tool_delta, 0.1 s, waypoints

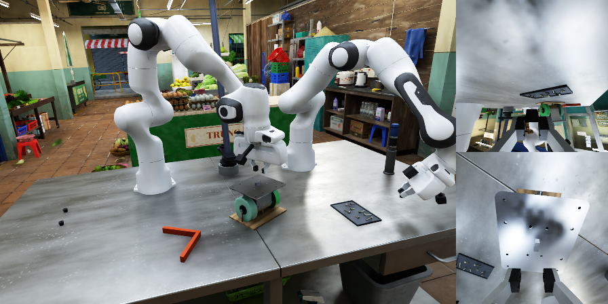R 92 363 921, 5 100 2, -74 2 68, 27. L 583 466 902, -65 73 18, -31 -4 -95, 15. Camera 541, -1 31 95, 100 5 0

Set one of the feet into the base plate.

R486485486513485471500 L443504499500475523485
